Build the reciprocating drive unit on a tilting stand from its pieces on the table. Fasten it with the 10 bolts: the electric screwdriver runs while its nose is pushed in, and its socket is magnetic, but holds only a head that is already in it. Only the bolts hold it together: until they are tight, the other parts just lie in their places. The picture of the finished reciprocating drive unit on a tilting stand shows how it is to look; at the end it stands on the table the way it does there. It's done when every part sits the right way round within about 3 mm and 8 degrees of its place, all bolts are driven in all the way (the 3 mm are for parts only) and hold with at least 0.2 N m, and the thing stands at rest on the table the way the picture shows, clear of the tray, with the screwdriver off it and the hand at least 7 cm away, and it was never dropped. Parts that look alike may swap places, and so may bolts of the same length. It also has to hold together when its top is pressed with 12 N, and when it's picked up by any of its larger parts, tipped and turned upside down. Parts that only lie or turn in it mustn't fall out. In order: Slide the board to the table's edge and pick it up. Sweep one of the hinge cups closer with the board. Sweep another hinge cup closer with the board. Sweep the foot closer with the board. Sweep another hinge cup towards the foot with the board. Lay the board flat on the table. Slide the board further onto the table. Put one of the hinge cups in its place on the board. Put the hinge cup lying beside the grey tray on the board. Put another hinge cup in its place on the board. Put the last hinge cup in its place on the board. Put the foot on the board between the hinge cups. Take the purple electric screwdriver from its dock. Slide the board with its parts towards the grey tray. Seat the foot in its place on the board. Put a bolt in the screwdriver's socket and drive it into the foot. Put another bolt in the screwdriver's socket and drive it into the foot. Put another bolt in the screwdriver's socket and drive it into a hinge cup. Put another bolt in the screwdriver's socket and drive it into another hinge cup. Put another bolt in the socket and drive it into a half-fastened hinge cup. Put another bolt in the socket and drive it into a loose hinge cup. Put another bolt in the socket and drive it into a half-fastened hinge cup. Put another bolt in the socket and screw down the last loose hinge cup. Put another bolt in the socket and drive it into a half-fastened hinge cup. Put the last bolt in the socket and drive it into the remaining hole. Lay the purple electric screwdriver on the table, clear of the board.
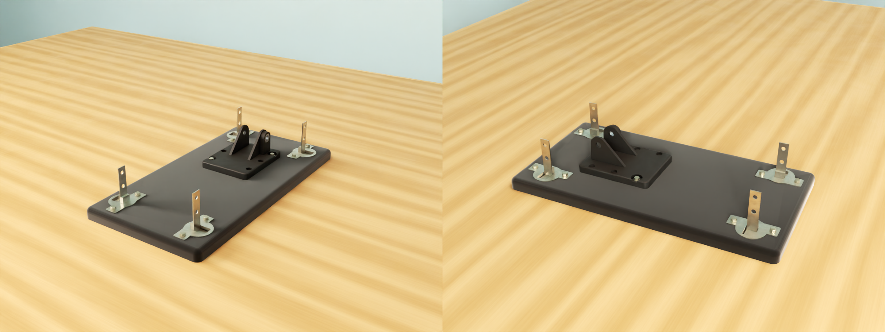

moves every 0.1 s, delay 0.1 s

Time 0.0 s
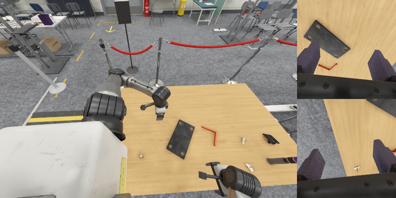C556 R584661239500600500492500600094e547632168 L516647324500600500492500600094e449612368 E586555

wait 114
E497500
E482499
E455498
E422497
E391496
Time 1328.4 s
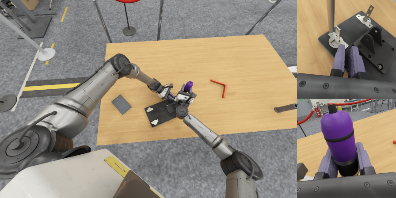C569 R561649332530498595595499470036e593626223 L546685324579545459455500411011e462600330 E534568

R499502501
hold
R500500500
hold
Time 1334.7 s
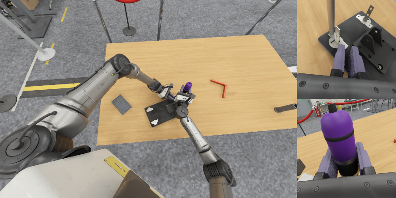C569 R561652332530498595595498470036e580644213 L546685325579545459455500411011e462600330 E534568

R500504499
hold
R500504500
hold
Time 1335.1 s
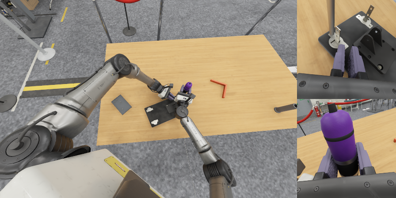C569 R561652332530498595595499470036e580644213 L546685324579545459455500411011e462600330 E534568

R500504499
hold
hold
R500504500
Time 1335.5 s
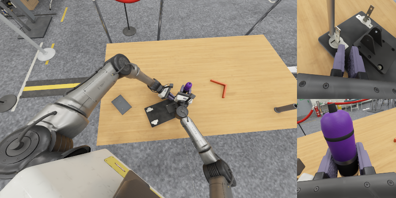C569 R561652332530498595595499470036e580644213 L546685324579545459455500411011e462600330 E534568

hold
hold
hold
hold
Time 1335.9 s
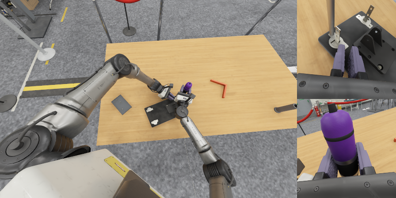C569 R561652332530498595595499470036e580644213 L546685324579545459455500411011e462600330 E534568

Re491509495
hold
R499504499
hold
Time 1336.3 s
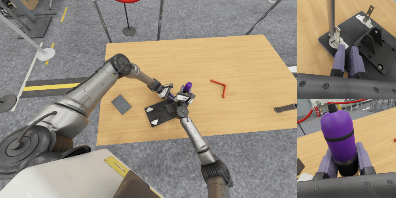C569 R561652332530498595595498470036e578645212 L546685324579545459455500411011e462600330 E534568

hold
hold
hold
hold
